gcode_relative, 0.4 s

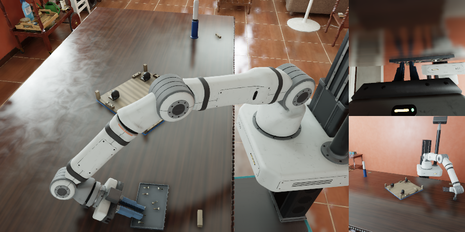R 548 242 20, -84 20 -50, -23 -97 -1, 13. Base. Camera 486 645 776, -7 -73 -68, -99 10 0

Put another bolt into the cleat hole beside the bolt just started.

G91 G1 X0.2 Y-1.0 Z-3.6
